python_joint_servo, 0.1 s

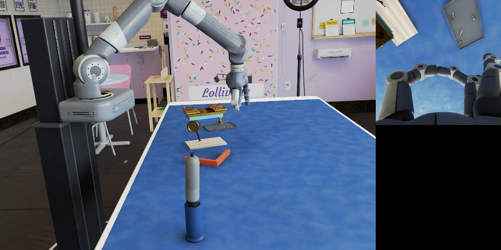R joints -44 42 -21 90 5 61 -89, 584 307 117, -2 4 -100, 5 100 4, 0, tips 0 -14 155, 30 109 169, 0 6 155, -30 109 170. Torso joints 723. Base. Camera 780 -1210 504, -26 92 -28, 96 26 -6
arm.servo_j([-0.773, 0.738, -0.370, 1.568, 0.082, 1.058, -1.552])
arm.gripper.move(0.000)
arm.move_thumb(0.000, -0.014, 0.155)
arm.move_index(0.030, 0.109, 0.169)
arm.move_middle(0.000, 0.006, 0.155)
arm.move_ring(-0.030, 0.109, 0.170)
torso.move(0.723)
base.move(0.000, 0.000, 0.000)

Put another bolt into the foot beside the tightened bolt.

arm.servo_j([-0.865, 0.783, -0.394, 1.586, 0.138, 0.985, -1.342])
arm.gripper.move(0.007)
arm.move_thumb(0.000, -0.017, 0.158)
arm.move_index(0.030, 0.122, 0.159)
arm.move_middle(0.000, 0.015, 0.160)
arm.move_ring(-0.030, 0.124, 0.158)
